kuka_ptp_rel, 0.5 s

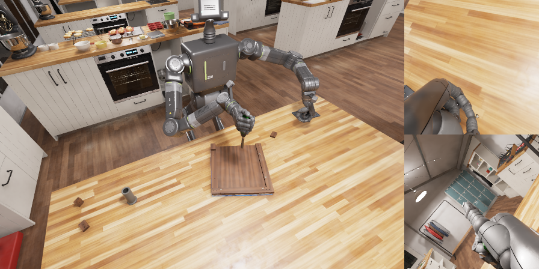R joints 46 22 -50 117 152 72 -33, 574 -63 358, 82 58 3, 57 -82 6, 0, tips 66 95 80, 22 41 72, 5 39 71, -11 36 69, -28 42 74. L joints 41 66 -44 104 64 -86 88, 424 362 79, -20 -46 -87, -50 -71 49, 0, tips 19 -40 106, 19 -53 107, 7 -45 62, -10 -43 56, -22 -42 51. Torso joints 283. Base. Camera 1011 -471 850, -68 25 -69, 41 91 -7

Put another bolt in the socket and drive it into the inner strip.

R: PTP_REL {A1 7.56, A2 -11.53, A3 -2.84, A4 1.62, A5 2.41, A6 9.96, A7 -6.81}
L: PTP_REL {A1 7.80, A2 -12.00, A3 -0.70, A4 -14.56, A5 12.38, A6 -1.04, A7 -15.77}
